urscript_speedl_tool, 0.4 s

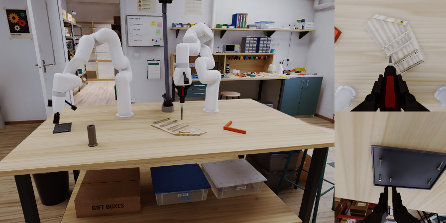R -682 434 1235, -20 97 -10, 46 0 -89, 8. L 92 269 1267, 1 100 0, -99 1 -17, 28. Camera 1245, 0 30 96, 100 0 0

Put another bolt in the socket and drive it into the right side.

speedl(in_tool([0.008, 0.004, 0.040, -0.04, -0.03, -0.14]), a=5) # right
rq_move(223) # right
speedl(in_tool([0.003, 0.000, 0.024, 0.00, 0.00, 0.00]), a=5) # left
rq_move(255) # left
